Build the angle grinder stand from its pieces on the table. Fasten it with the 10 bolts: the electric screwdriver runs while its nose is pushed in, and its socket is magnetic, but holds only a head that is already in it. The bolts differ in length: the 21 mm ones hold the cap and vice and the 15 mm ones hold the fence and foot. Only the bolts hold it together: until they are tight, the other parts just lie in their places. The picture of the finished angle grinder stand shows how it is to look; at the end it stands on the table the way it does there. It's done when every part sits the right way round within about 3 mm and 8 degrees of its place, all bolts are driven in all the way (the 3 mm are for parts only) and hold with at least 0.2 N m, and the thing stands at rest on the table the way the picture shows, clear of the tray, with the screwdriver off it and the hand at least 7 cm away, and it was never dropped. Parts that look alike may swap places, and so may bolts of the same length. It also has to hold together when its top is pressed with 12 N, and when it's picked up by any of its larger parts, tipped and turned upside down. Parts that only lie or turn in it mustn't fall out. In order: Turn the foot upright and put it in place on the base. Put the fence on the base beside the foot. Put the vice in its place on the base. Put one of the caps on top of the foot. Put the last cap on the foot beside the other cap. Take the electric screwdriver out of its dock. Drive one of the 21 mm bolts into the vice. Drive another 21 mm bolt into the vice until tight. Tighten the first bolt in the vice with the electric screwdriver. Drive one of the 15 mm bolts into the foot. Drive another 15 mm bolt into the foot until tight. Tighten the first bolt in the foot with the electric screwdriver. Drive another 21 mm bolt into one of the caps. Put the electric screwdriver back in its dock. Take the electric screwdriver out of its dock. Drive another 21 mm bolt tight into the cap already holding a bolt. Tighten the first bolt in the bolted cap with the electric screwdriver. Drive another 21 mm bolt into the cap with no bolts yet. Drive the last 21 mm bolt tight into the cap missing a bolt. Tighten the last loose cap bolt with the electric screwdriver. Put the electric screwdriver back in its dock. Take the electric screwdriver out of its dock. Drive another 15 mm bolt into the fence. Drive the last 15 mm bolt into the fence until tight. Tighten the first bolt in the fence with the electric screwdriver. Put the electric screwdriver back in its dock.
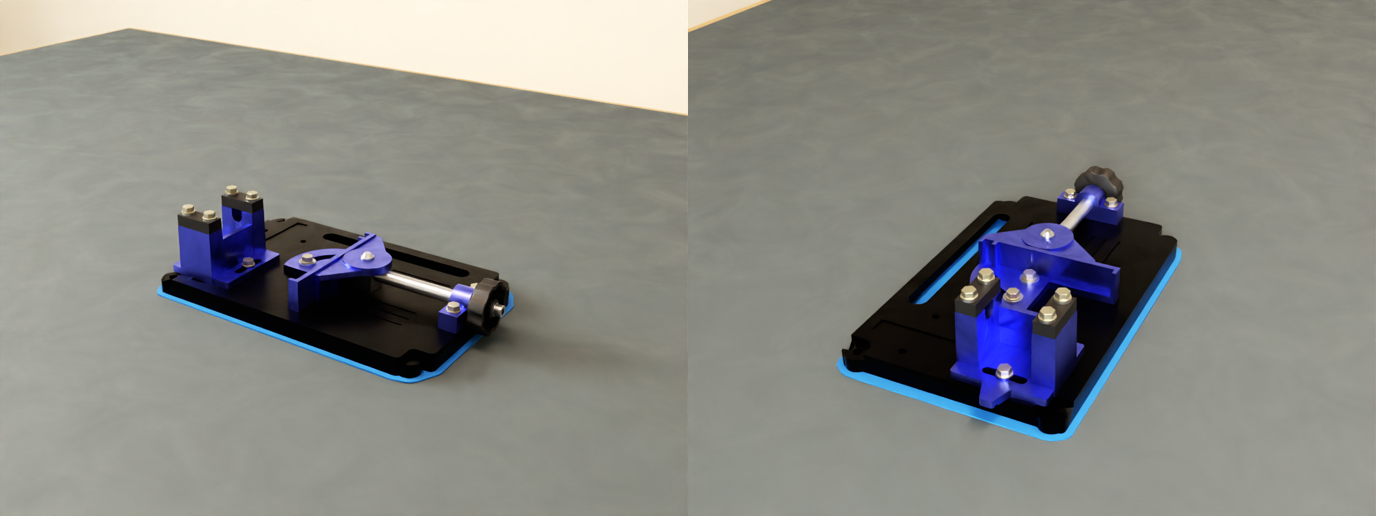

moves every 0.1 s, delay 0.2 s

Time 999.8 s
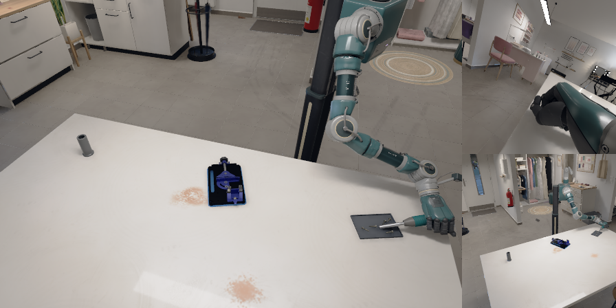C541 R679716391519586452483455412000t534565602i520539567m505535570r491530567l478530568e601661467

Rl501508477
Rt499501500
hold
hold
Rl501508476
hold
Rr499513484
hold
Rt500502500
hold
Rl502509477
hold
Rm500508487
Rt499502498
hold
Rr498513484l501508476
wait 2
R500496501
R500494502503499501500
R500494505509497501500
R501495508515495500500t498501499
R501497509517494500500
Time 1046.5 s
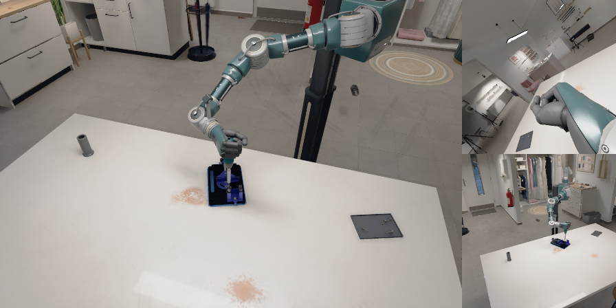C541 R517653433597511479479497402000t535565601i520539566m506535569r491529567l479528566e526611518

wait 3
Rt499501498
hold
hold
R502498501
R501497501500500500500
R501496500l501511478
R502497498
R503498498
R503499498t499501500
R503499498l500510478
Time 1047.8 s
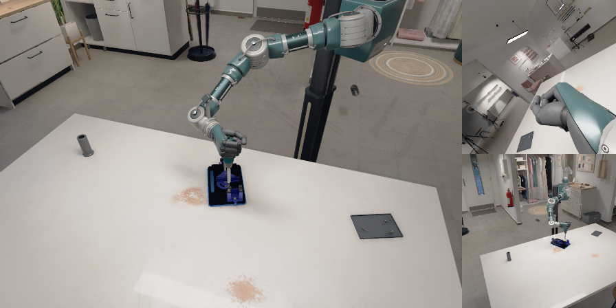C541 R517652433597510479479497402000t535565601i520539566m506535569r491529567l479528566e526611517

hold
R502500500
hold
hold
R502500500
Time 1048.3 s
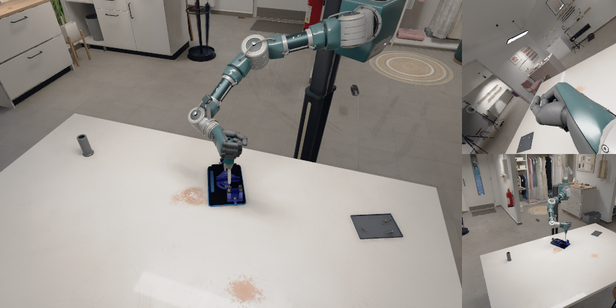C541 R517653432597510479479497402000t535565602i520539566m506535569r491529567l479528566e526611517

Rl500510478
R502501500
hold
R502499500
hold
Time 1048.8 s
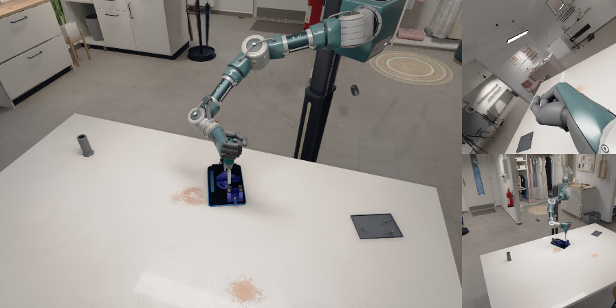C541 R517653432597510479479497402000t535565602i520539566m506535569r491529567l479528566e526611516

hold
hold
Rr499514487
hold
hold
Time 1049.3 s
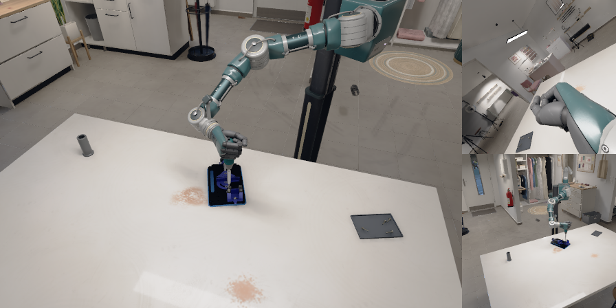C541 R517653432597511479479498402000t535565602i520539566m506535569r491529567l479528566e526611517

Rm499508487r498514487
Rt499502499
hold
R503498501
R503497501l499510478
hold
R503498500
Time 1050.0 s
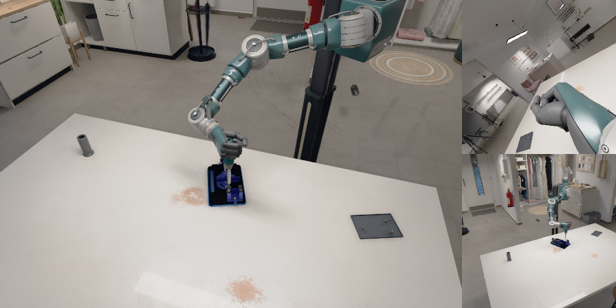C541 R517653432597510479479498402000t535566602i520539566m505535569r491530567l479528566e526611517

hold
R503499500
R502500500
Rt499501499l500510478
R502500500
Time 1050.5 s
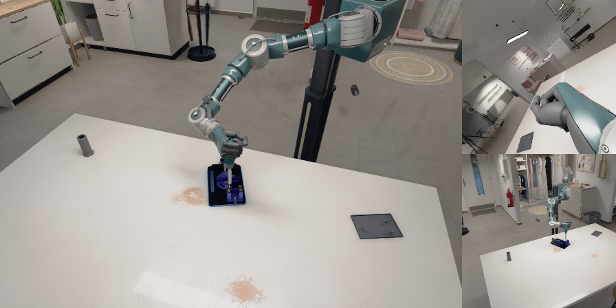C541 R518653432597510479479497402000t535566602i520539566m505535569r491530567l479528566e526611517

R503500500
R503500500
R503500500
R501501500r498514486
R500501501m500508487
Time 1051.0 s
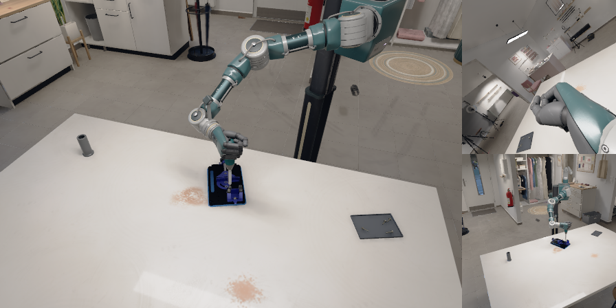C541 R518653432597510479479497402000t535565602i520539566m505535569r491530567l479528566e526611517

R500501501
R500501500l500511478
R500502500
R501502500
R502502501t499501500
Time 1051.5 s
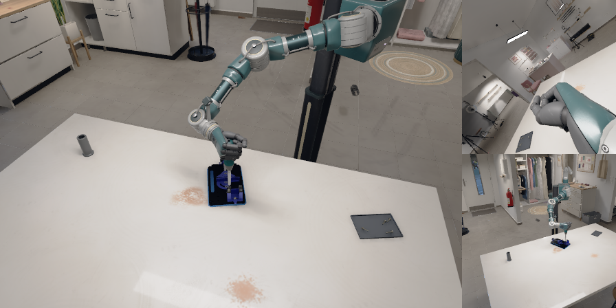C541 R517654432597510479479497402000t535565602i520539566m506535569r491529567l479528566e526613515

R503501501
R502501501
hold
R502500500
R503500500r497514487
